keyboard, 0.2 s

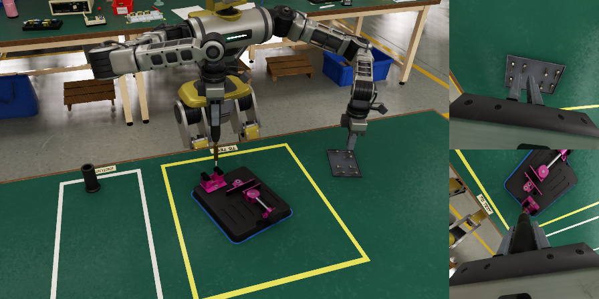R -29 583 936, 0 100 0, 7 0 -100, 34. L 429 778 1072, 1 100 0, -10 0 -100, 12. Base. Camera 841, 0 60 80, 100 0 0

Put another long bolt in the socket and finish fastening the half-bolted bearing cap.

R> f5 x10
